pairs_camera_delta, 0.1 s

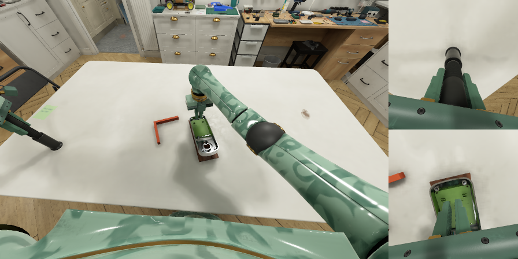R 21 -66 626, -1 57 82, 97 -18 13, 8. L -652 -5 494, 1 57 82, 43 74 -52, 30. Base. Camera 1311, 0 -57 -82

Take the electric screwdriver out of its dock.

R: position x=+0 y=+0 z=+0 rotation rx=+0.1 ry=+0.0 rz=+0.0 grip=+1 | L: position x=+0 y=-1 z=+0 rotation rx=+0.3 ry=-0.1 rz=+0.1 grip=-16 | base forward=+0 left=+0 turn_left=+0.0
